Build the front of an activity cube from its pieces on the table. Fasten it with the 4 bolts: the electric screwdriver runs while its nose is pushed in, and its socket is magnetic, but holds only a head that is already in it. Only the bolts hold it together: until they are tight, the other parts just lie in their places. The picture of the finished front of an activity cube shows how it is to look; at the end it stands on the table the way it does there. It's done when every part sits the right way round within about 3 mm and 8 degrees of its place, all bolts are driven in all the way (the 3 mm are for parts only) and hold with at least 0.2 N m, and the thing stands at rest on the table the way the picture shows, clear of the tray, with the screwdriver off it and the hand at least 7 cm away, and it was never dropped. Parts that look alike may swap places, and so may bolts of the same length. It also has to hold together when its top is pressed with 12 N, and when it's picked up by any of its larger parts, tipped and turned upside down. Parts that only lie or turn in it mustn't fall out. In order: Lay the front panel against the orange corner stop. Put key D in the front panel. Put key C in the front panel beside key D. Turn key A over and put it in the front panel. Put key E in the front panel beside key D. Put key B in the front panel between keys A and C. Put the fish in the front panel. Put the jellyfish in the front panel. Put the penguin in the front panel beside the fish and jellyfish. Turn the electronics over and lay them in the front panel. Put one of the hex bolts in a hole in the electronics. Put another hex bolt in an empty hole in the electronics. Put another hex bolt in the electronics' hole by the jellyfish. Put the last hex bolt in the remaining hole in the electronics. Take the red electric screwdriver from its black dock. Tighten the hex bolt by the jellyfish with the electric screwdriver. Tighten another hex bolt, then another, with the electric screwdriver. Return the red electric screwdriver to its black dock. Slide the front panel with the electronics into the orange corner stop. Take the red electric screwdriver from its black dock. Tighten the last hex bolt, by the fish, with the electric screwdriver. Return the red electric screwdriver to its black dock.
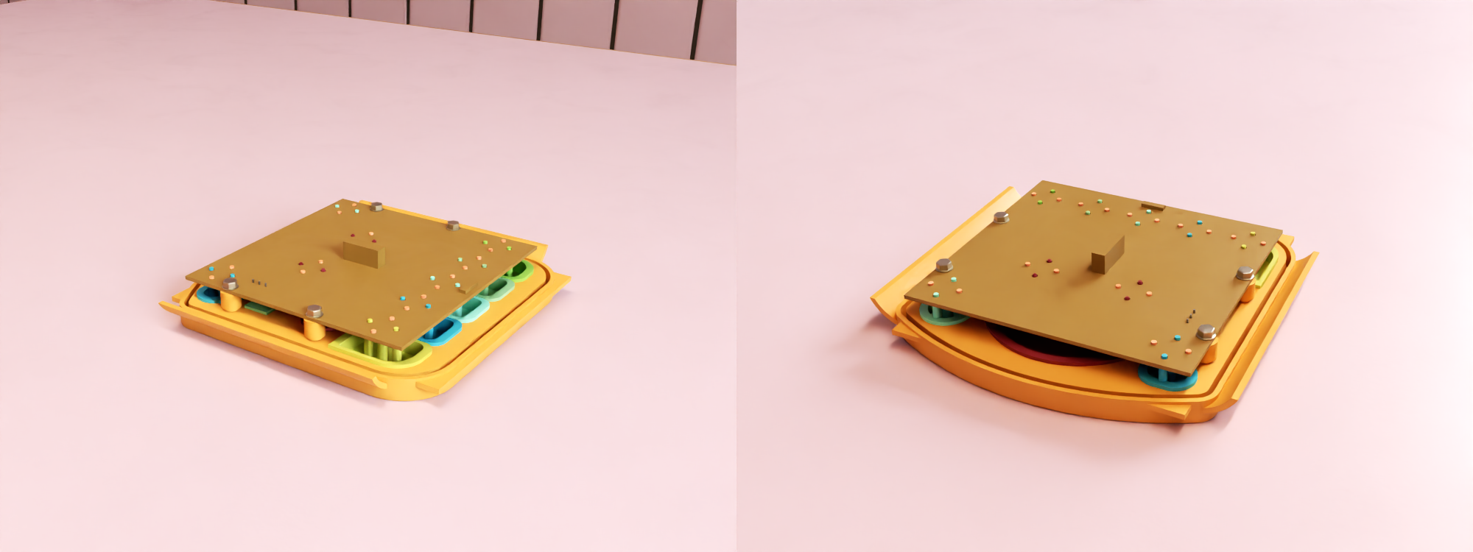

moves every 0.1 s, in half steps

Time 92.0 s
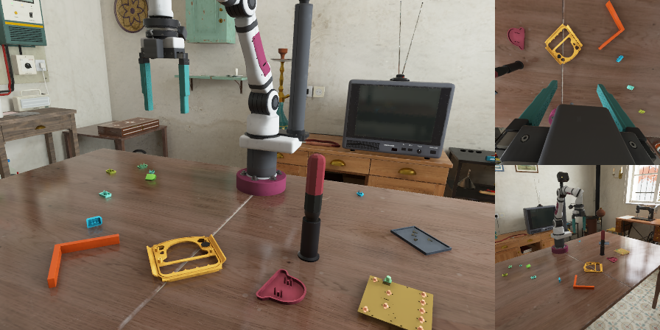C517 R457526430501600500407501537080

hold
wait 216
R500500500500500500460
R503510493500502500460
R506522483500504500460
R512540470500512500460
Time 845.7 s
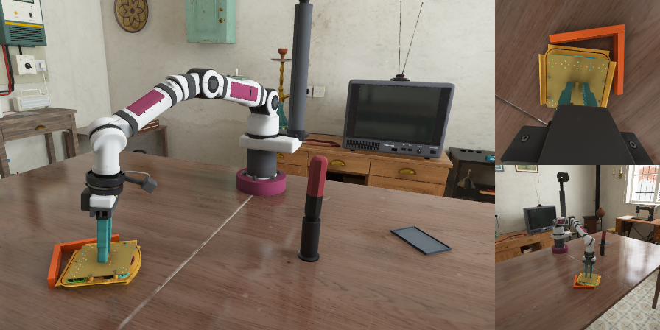C517 R428597399488599498481500598021

hold
hold
hold
hold
hold
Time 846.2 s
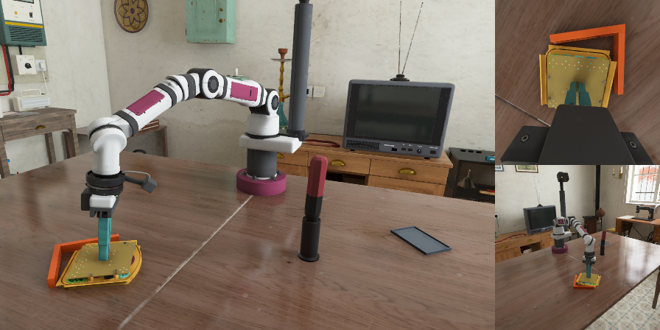C517 R428597399488599498481500598005

hold
hold
hold
hold
hold
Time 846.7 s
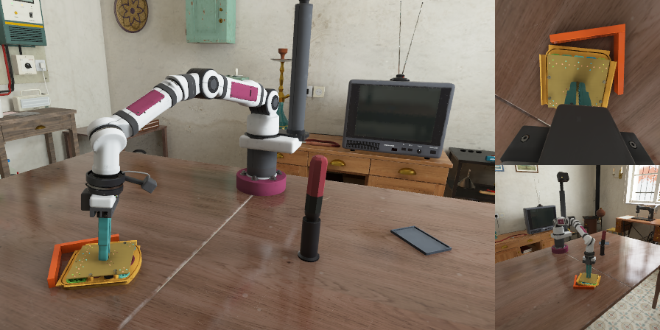C517 R428597399488599498481500598005

hold
hold
hold
hold
hold
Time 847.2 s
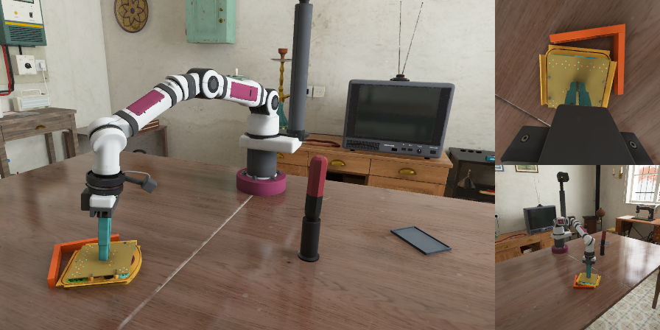C517 R428597399488599498481500598005

hold
hold
hold
hold
hold
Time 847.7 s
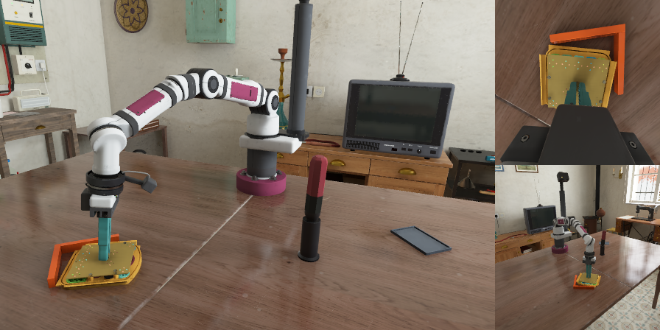C517 R428597399488599498481500598005

R500500500
R501500498500496500500
R503500497500490500500
R504498495500486500500
R507498494500482500500
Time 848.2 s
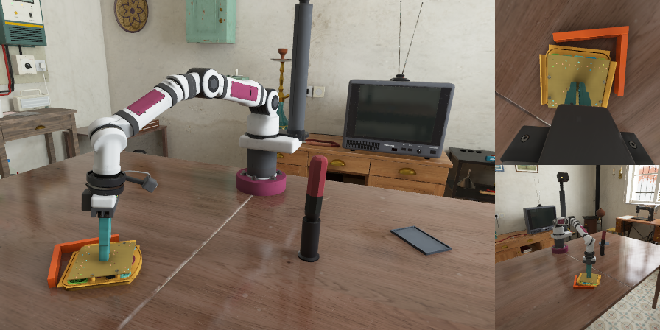C517 R429597398488599497475500597005

R507498494500480500500
R504498495500480500500
R499498497500484500500
R490498502500488500500
R481498507
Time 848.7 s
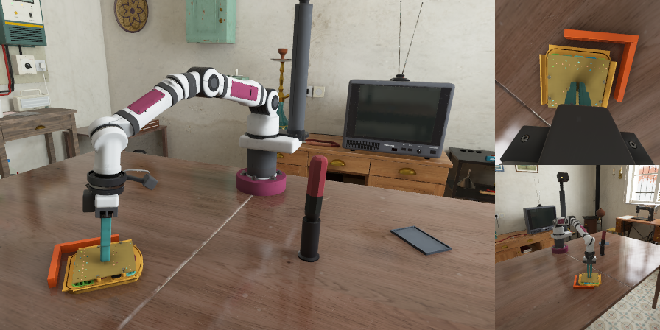C517 R429597398489599495460500592005

R479500508
R483500508
R488500508
R490498507
R494498504
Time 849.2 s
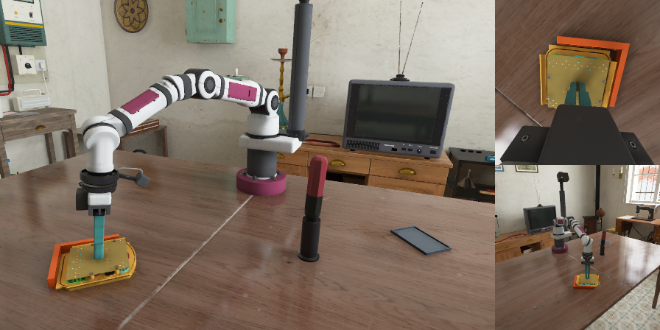C517 R425597400489599495460500592005

hold
R498500499500500500515
R500500500500500500509
hold
hold
